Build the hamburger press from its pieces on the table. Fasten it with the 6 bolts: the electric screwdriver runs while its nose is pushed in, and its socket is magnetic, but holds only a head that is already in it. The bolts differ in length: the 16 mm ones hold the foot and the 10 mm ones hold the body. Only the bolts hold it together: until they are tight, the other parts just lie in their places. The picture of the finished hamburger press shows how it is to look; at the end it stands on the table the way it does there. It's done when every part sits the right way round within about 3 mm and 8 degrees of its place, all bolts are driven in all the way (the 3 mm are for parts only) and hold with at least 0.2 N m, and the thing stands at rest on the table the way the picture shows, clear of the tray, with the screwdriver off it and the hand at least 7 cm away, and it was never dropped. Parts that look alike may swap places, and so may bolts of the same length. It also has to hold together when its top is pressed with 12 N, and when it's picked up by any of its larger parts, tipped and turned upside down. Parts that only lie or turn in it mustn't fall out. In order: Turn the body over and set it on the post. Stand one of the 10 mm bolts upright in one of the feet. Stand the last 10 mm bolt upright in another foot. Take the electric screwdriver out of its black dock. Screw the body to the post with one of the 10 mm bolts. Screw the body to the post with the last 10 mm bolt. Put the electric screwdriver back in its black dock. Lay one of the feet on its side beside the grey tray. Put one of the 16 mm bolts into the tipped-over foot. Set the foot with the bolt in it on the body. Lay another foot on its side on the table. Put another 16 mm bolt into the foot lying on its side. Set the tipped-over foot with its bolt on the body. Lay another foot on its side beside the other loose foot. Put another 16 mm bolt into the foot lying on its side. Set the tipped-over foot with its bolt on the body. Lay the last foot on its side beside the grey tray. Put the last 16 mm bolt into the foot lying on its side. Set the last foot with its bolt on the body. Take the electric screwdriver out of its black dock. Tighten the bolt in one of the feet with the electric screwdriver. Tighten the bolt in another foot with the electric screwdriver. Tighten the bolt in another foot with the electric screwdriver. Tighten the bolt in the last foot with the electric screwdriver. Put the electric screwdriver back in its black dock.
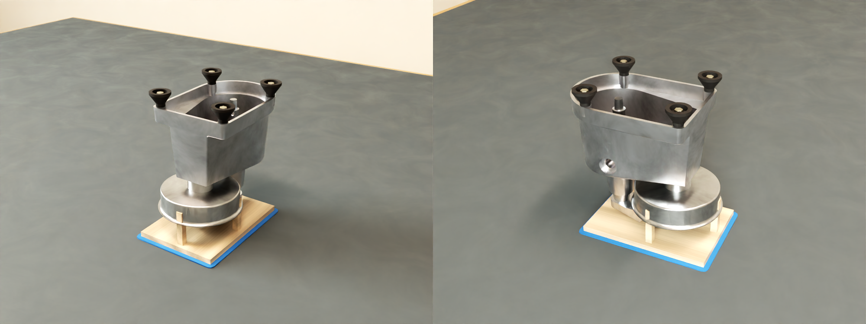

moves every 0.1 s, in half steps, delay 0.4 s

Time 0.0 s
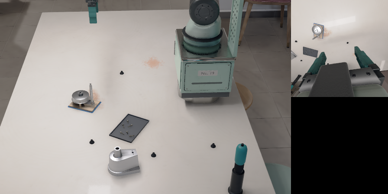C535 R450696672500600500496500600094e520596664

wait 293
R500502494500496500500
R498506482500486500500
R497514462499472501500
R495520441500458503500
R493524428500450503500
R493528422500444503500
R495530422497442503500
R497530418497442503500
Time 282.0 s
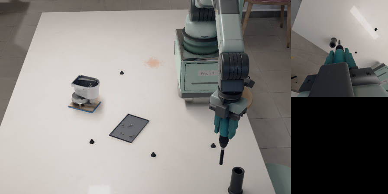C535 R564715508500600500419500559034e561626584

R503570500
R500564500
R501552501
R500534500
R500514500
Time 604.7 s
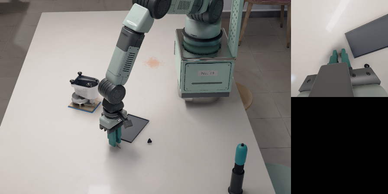C535 R474772564500600500565500576015e508644592

R500504500
R500504500
R500504500
R500504500
R500504500
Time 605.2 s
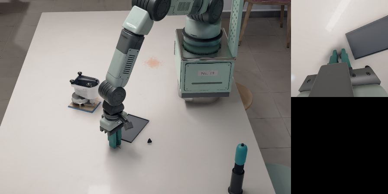C535 R474774563500600500564500577015e508646591

R500500500
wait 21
R500500500500500500485
hold
hold
hold
hold
hold
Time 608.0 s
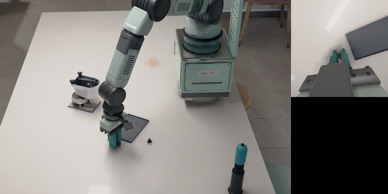C535 R474774563500600500564500577011e507646591

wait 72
R500498500
R501486501500498500500
R506472503500496503500
R519464506503486508500
R534464510508472515500
R549474512511460521500
R559484516511454526500
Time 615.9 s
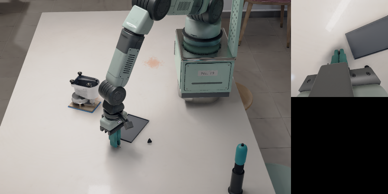C535 R474772564500600500564500577006e508645591

R564492516512450528500
R561496513512452528500
R554504509509462522500
R544514508508472515500
R528520505505486507500
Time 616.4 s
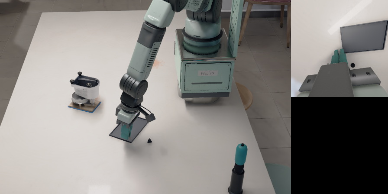C535 R485766567482598504537503593006e523636587

R518520501
R508512500
hold
hold
hold
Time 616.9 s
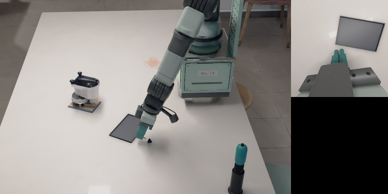C535 R496768569467594504512500599006e546638578

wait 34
R501502501
R504504501
R506504500
R507504498
R507502498
R507502498
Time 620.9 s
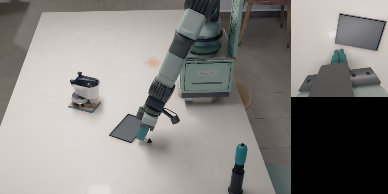C535 R497769569467594504512500599006e547639577

R506502500
R506504500
R506504500
R507504498
R507504498
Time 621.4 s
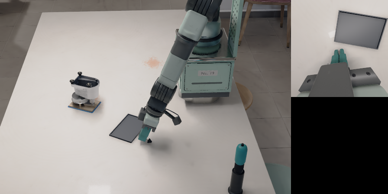C535 R499770568467594504512500599006e548640577

R507504498
R504502501
hold
hold
hold
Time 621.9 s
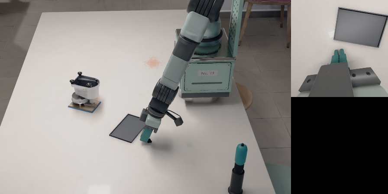C535 R500771568467594504512500599006e550641576

hold
hold
hold
hold
hold
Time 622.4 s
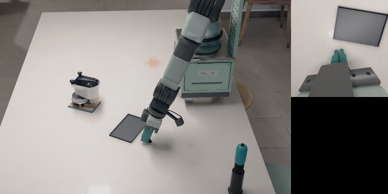C535 R501771568468594504512500599006e550641576

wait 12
R500500500500500500526
hold
hold
hold
hold
R501502499500500494500
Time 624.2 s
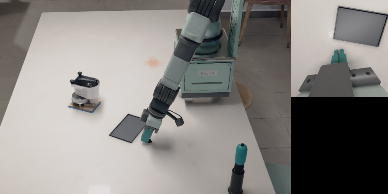C535 R501771568467594504512500599008e550641576

R503502500498500485500
R504500501495502470500
R507498501493502455500
R507496498492502444500
R508494497492502441500e324504602
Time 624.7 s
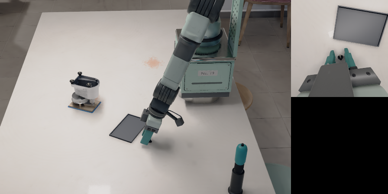C535 R501772568469595504512500599032e549640577

R508492497490502440500
R510494495489502438500
R508494497489502438500
R510492498489502438500
R510492498489502438500
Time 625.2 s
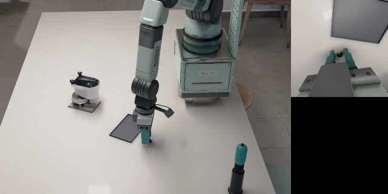C535 R503771568506600499514500599032e512636594

R508494497489502438500
R510494498490502440500
R508494500492502441500
R506496500492502449500
R504498501494500462500
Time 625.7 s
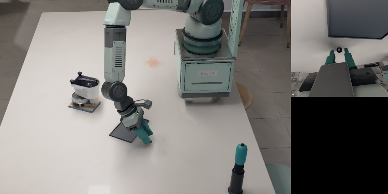C535 R505769568555583491516501599032e484652615

R504498501496500478500
hold
R501500499
hold
hold
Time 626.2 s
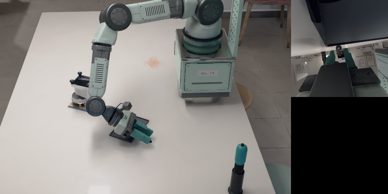C535 R507768568586548485517500598032e475676624

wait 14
R500502500
R499504501
R499506501
R497508500500498500500
R499508499
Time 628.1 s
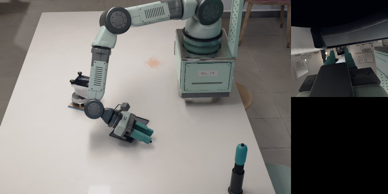C535 R507768567588545485517500598032e475678624

R500508500
hold
hold
hold
hold
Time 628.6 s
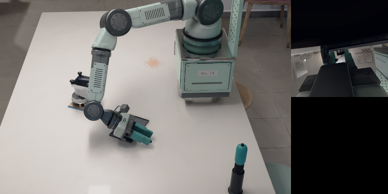C535 R507770567588545485516500599032e475680623

hold
R500500500500500500495
hold
R500500500500500500495
hold
R500500500500500500495
hold
R500500500500500500495
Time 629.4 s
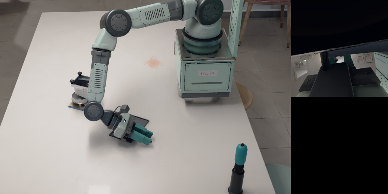C535 R507770568588545485516500599027e475680623

hold
R500500500500500500495
hold
hold
hold
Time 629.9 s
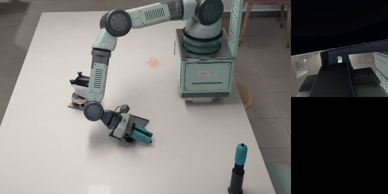C535 R507770568588545485516500599018e475680623

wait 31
R500490500
R499474501499498501500
R488454513495490506500
R476440526491480510500
R458440543484470518500
R446444556480460522500
R440452565478456526500
R439456566477454528500
R440464565477454528500
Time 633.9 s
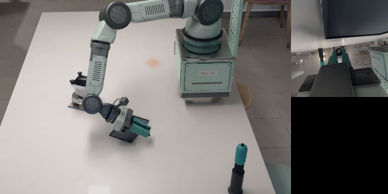C535 R504762570587548489510504599018e475672625

R440468565478454526500
R445470566478454526500
R445472566476454526500
R443472567476454526500
R442472569477454528500
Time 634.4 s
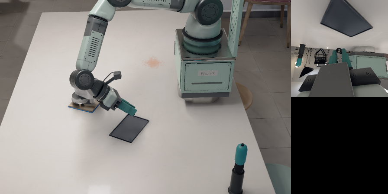C535 R490750586574567508470522593018e476653631

R445470566477456528500e521438557
R446470564477456528500
R449472564478456526500
R449474564477454528500
R450478566476456526500
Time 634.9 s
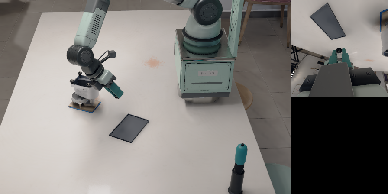C535 R475742603550585518431527567018e480637641

R452482564477456525500
R454488564478458526500
R459494560480460525500
R471506544484470518500
R481520529489480512500
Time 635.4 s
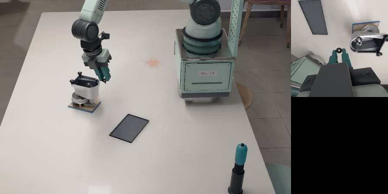C535 R462736620521597513406517529018e487622657

R492528514495490506500
R497524506
R500516500
hold
hold
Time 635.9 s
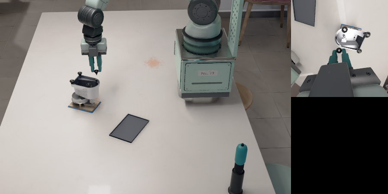C535 R453736633501600501400501498018e492618671

hold
R500500500
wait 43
R499504501
R499508501
R499508501
R499506501
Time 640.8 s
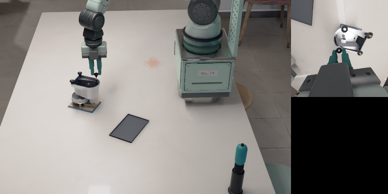C535 R453739633500600500400500496018e491619671

R501506501
R501506501
R500506500
R500506500
R500506500
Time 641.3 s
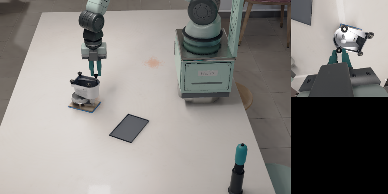C535 R452741633500600500400500496018e490620671

R500506500
R500506500
R500500500
hold
hold
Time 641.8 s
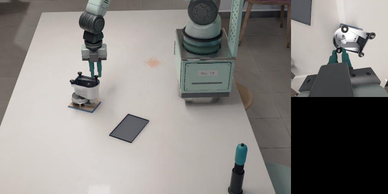C535 R452742634500600500400500496018e489621671

hold
hold
hold
hold
hold
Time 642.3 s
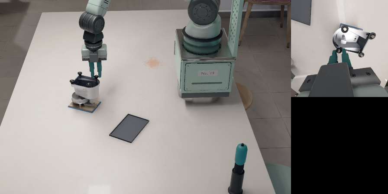C535 R452742634500600500400500496018e489621671

hold
hold
hold
hold
hold
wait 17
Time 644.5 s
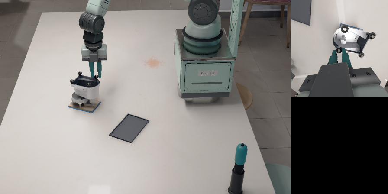C535 R452742634500600500400500496018e489621671

hold
hold
hold
hold
hold
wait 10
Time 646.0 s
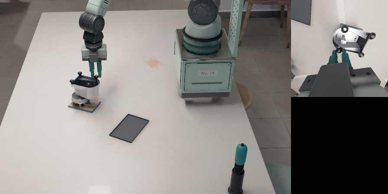C535 R452742634500600500400500496018e489621671

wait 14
R500498500
hold
R501498499
R503500497
hold
R500500500
hold
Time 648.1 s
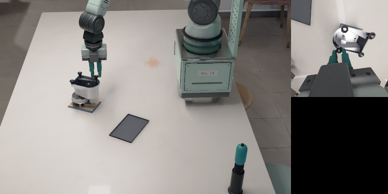C535 R452742634500600500400500496018e489621671

hold
hold
hold
hold
hold
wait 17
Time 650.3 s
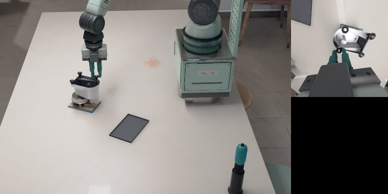C535 R453742633500600500400500496018e489621670

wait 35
R500498500
hold
R500498503
R500500503
R500500500
hold
R500500500
hold
hold
hold
